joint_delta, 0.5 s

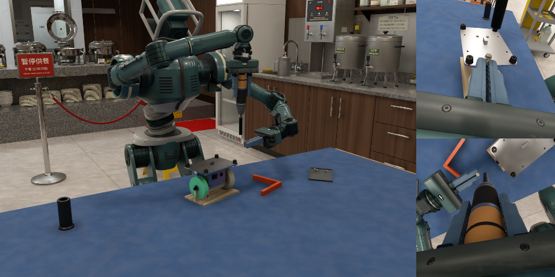R joints 109 -6 -83 67 -74 102 91, 430 103 374, 0 0 -100, -26 -97 0, 37. L joints 36 55 -52 95 -38 58 -94, 432 134 175, -1 -98 -21, -100 2 -5, 3. Torso joints 399. Base. Camera 1632 -723 590, -84 48 -26, 50 87 -1

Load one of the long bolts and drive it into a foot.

R501501501501500501501494 L476470502492524484495501 B500500500
